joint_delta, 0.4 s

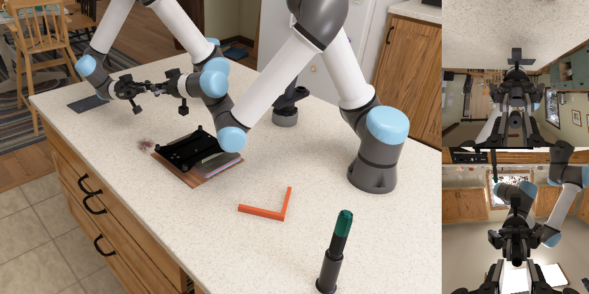R joints -26 36 110 23 39 -26, 457 -258 187, -14 93 35, -99 -15 0, 27. L joints 33 32 111 204 44 158, 446 -191 210, 12 -93 -35, 99 13 0, 16. Camera 1036 817 761, -54 -62 -57, -76 65 1

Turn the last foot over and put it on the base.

R512493509493490490500 L500500500500500500493
